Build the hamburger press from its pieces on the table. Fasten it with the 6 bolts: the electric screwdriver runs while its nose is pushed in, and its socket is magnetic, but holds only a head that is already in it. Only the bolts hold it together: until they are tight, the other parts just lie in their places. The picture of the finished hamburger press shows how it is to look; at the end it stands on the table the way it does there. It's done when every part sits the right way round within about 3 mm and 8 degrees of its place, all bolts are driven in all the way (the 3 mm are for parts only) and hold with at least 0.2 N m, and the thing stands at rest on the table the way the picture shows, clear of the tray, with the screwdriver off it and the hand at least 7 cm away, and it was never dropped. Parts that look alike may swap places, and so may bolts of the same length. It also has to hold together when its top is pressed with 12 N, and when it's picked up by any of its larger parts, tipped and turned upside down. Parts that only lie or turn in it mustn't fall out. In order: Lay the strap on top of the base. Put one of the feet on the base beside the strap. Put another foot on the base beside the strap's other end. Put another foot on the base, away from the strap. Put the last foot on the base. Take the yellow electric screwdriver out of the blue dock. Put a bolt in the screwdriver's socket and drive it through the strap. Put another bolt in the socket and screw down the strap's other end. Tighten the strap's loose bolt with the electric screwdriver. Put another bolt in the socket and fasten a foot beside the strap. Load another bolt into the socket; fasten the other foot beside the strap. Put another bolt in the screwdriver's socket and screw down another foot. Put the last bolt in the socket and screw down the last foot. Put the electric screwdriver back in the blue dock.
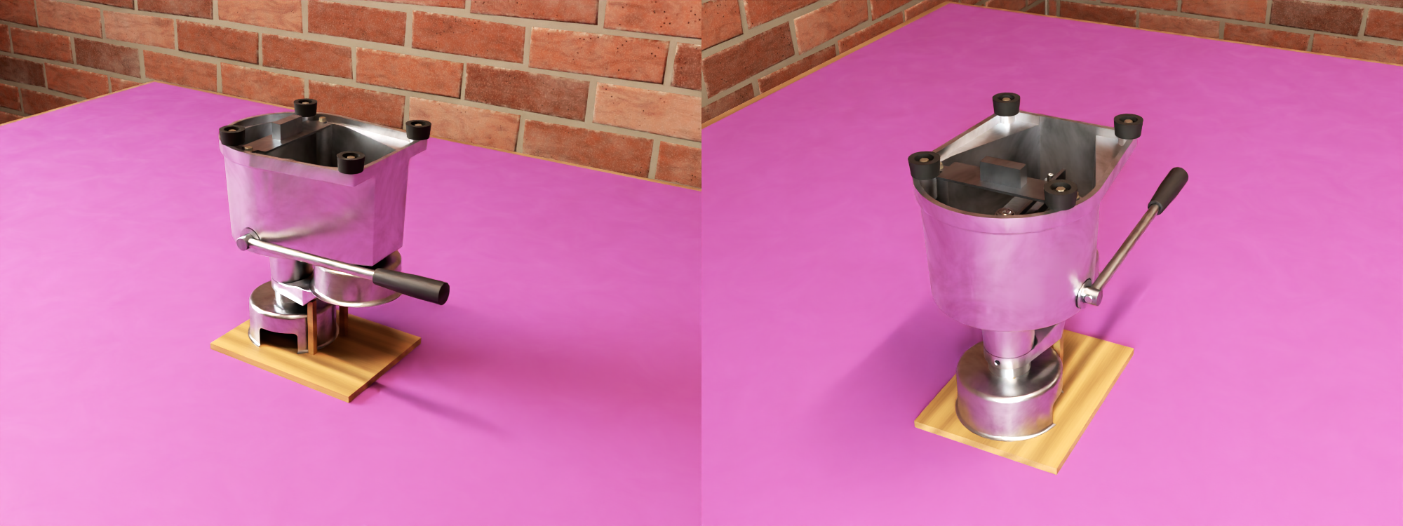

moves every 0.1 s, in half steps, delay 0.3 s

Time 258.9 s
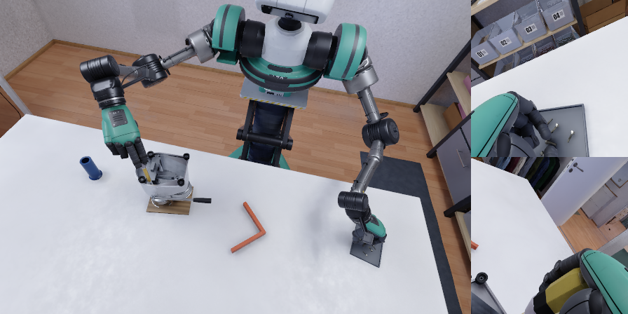C553 R446634350505599486543485411026t513524624i524565625m507565625r490543556l478542551e434636446 L618705321498598481400499505001t518465606i518441608m507457574r490460566l479461560e638660404

R501508498
R501510498
hold
R498502499500500500500
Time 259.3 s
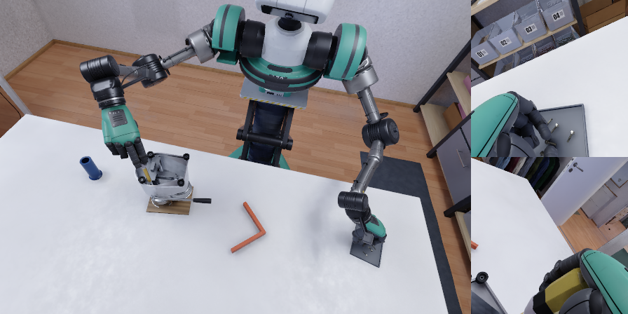C553 R446634350505599486543486411026t515523624i524565625m507564625r490543556l478542551e434636446 L618705321498598481400499505001t518465606i518441608m507457574r490460566l479461560e638660404

hold
hold
hold
hold
